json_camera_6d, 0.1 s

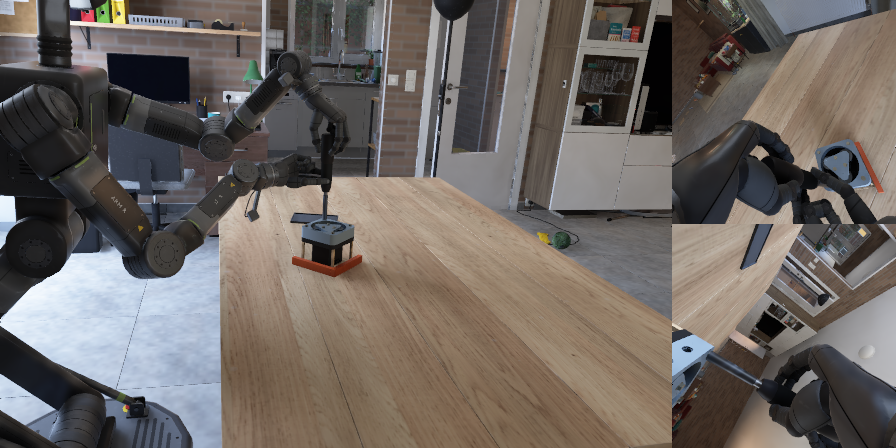R -30 -116 1415, 100 8 0, 3 -34 94, 23, tips 15 27 124, 24 64 125, 7 65 124, -10 43 56, -22 42 51. L -22 -189 1383, -7 94 34, -95 -17 26, 23, tips 16 -25 123, 24 -61 125, 7 -67 124, -10 -44 56, -22 -42 51. Base. Camera 536, 5 -95 -31
{"right": {"position": [-0.030, -0.116, 1.415], "rotation": [-0.073, 0.937, 0.342, 0.029, -0.341, 0.940], "gripper": 0.023, "thumb": [0.015, 0.027, 0.124], "index": [0.024, 0.064, 0.125], "middle": [0.007, 0.065, 0.124], "ring": [-0.010, 0.043, 0.056], "little": [-0.022, 0.042, 0.051]}, "left": {"position": [-0.022, -0.189, 1.383], "rotation": [-0.296, 0.304, -0.905, -0.952, -0.166, 0.256], "gripper": 0.023, "thumb": [0.016, -0.025, 0.123], "index": [0.024, -0.061, 0.125], "middle": [0.007, -0.067, 0.124], "ring": [-0.010, -0.044, 0.056], "little": [-0.022, -0.042, 0.051]}, "base": [0.000, 0.000, 0.000]}

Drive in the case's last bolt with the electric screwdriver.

{"right": {"position": [-0.029, -0.113, 1.415], "rotation": [-0.080, 0.937, 0.341, 0.035, -0.339, 0.940], "gripper": 0.008, "thumb": [0.023, 0.057, 0.113], "index": [0.022, 0.051, 0.121], "middle": [0.006, 0.049, 0.117], "ring": [-0.010, 0.043, 0.056], "little": [-0.021, 0.041, 0.052]}, "left": {"position": [-0.020, -0.187, 1.385], "rotation": [-0.293, 0.308, -0.905, -0.953, -0.165, 0.252], "gripper": 0.008, "thumb": [0.010, -0.053, 0.112], "index": [0.023, -0.055, 0.123], "middle": [0.006, -0.052, 0.118], "ring": [-0.010, -0.044, 0.056], "little": [-0.021, -0.041, 0.052]}, "base": [0.000, 0.000, 0.000]}
